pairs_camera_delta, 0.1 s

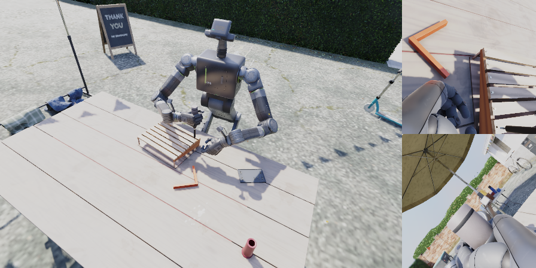R 22 -119 1186, 93 -28 24, 35 50 -79, 0, tips 37 65 102, 20 35 72, 5 33 72, -9 29 68, -21 28 67. L 19 59 1227, -51 -18 84, 54 -83 15, 5, tips 18 -33 107, 18 -62 108, 6 -43 74, -10 -41 66, -22 -39 60. Base. Camera 948, 5 -76 -65

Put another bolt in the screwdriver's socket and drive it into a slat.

R: position x=-1 y=+1 z=+1 rotation rx=-0.7 ry=-0.5 rz=+0.1 thumb thumb_x=-2 thumb_y=+7 thumb_z=-4 index index_x=+2 index_y=+10 index_z=-18 middle middle_x=-1 middle_y=+9 middle_z=-17 ring ring_x=-1 ring_y=+14 ring_z=-17 little little_x=-1 little_y=+11 little_z=-20 | L: position x=+0 y=+0 z=+0 rotation rx=+0.1 ry=+0.0 rz=+0.0 thumb thumb_x=+0 thumb_y=-1 thumb_z=-1 index index_x=+0 index_y=+0 index_z=+0 middle middle_x=+0 middle_y=+0 middle_z=+0 ring ring_x=+0 ring_y=+1 ring_z=+0 little little_x=+0 little_y=+0 little_z=+0 | base forward=+0 left=+0 turn_left=+0.0
